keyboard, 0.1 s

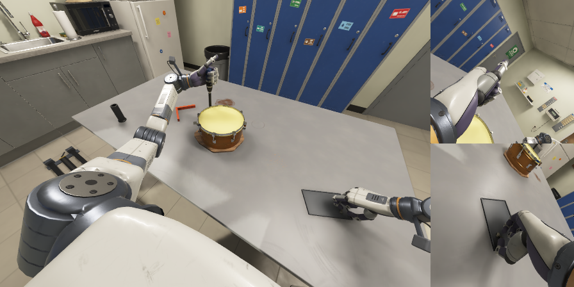R 464 549 171, 0 100 0, -65 0 76, 4, tips 18 33 106, 18 61 107, 6 43 74, -10 40 66, -21 39 60. L 21 261 642, 84 -8 -54, -53 17 -83, 0, tips 66 -95 80, 22 -36 68, 5 -34 65, -11 -32 64, -27 -37 69. Base. Head 32 48. Camera 560, 0 74 68, 100 0 0

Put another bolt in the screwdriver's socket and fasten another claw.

-
